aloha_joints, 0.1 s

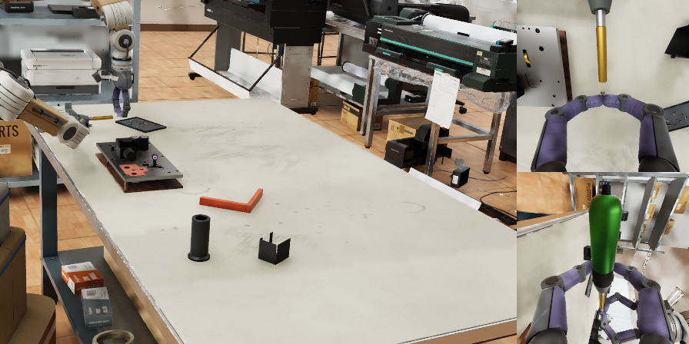R joints 60 13 -104 73 -3 38 48, 307 114 850, -27 95 -15, -8 13 99, 27, tips 0 -22 145, 0 22 146. L joints 103 16 -118 83 -66 14 97, 444 198 850, 0 0 -100, -50 86 0, 0, tips 0 7 130, 0 -6 130. Torso joints 471. Base. Camera 806 -1965 1457, 3 94 -33, 100 0 8
[1.797, 0.286, -2.066, 1.442, -1.155, 0.242, 1.687, 0.00, 0.000, 0.007, 0.130, 0.000, -0.006, 0.130, 1.043, 0.229, -1.817, 1.275, -0.057, 0.667, 0.842, 0.21, 0.000, -0.022, 0.145, 0.000, 0.022, 0.146, 0.471, 0.000, 0.000, 0.000]

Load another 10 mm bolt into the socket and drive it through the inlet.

[1.795, 0.289, -2.065, 1.450, -1.154, 0.237, 1.693, 0.00, 0.000, 0.005, 0.128, 0.000, -0.001, 0.127, 1.043, 0.230, -1.816, 1.277, -0.057, 0.667, 0.843, 0.09, 0.000, 0.007, 0.132, 0.000, -0.017, 0.126, 0.471, 0.000, 0.000, 0.000]
